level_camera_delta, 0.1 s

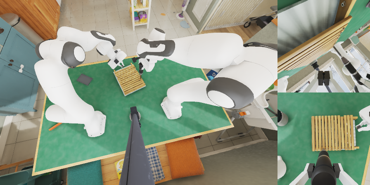R 21 625 478, -36 92 -17, -43 0 90, 36. L -165 773 592, 66 52 -54, 74 -56 36, 2. Camera 887, 0 93 36, 100 0 0

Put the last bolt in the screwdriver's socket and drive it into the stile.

R500482500500500500464 L534495509483492500502
